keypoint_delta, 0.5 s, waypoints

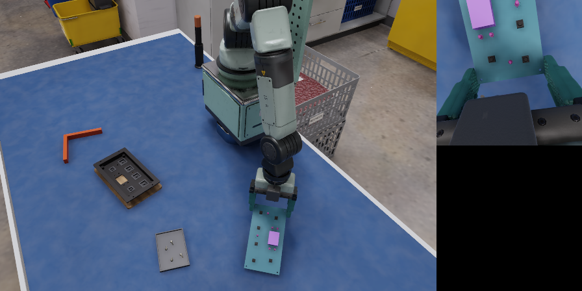R 139 769 563, -2 100 -6, -98 0 22, 90. Camera 1602, 0 69 72, 100 0 0

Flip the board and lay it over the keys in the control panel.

R475446425488478647504478582
